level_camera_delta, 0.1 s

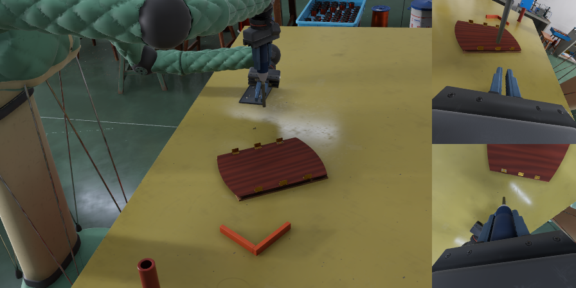R 90 633 1446, 0 100 0, -78 0 -63, 36. L 82 800 1536, -25 37 -90, -97 -11 22, 9. Camera 1655, -5 54 84, 100 9 0

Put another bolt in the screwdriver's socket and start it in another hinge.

R517501453499499499464 L498499534529491509501
